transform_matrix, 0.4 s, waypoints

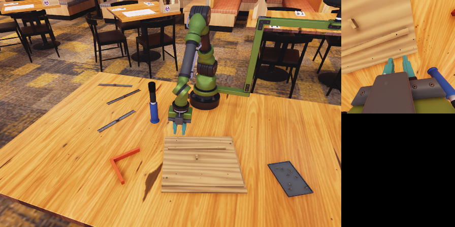R 354 -44 68, -5 -5 -100, 17 -99 4, 27. Camera 1059 164 720, -75 -26 -60, -31 95 -2
matrix: 0.985 0.166 -0.050 0.354 0.164 -0.985 -0.054 -0.044 -0.058 0.044 -0.997 0.068; gripper: 0.027

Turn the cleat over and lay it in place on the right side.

matrix: 0.944 -0.327 -0.043 0.335 -0.329 -0.943 -0.045 -0.040 -0.026 0.057 -0.998 0.069
